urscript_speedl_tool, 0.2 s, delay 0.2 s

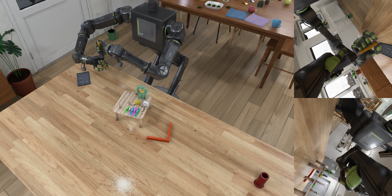R -308 976 1237, 59 11 -80, 81 0 59, 2, tips 17 35 106, 18 59 108, 7 44 73, -10 41 65, -21 39 59. L -361 834 1239, -96 29 5, -7 -8 -99, 0, tips 65 -96 79, 21 -34 78, 5 -29 62, -11 -28 58, -27 -37 67. Base. Camera 1890, -1 71 70, 100 2 0

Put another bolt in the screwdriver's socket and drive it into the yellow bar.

speedl(in_tool([0.026, -0.004, -0.042, -0.02, 0.02, -0.21]), a=5) # right
rq_move(253) # right
set_thumb([0.000, 0.005, 0.000]) # right
set_index([0.000, 0.000, 0.000]) # right
set_middle([0.000, -0.001, -0.011]) # right
set_ring([0.000, 0.001, -0.005]) # right
set_little([0.000, 0.000, 0.000]) # right
speedl(in_tool([0.058, 0.132, -0.046, 0.00, 0.29, 0.00]), a=5) # left
rq_move(255) # left
set_thumb([0.000, 0.000, 0.000]) # left
set_index([0.000, 0.000, 0.000]) # left
set_middle([0.000, 0.000, 0.000]) # left
set_ring([0.000, 0.000, 0.000]) # left
set_little([0.000, 0.000, 0.000]) # left
set_base([0.000, 0.000, 0.00])
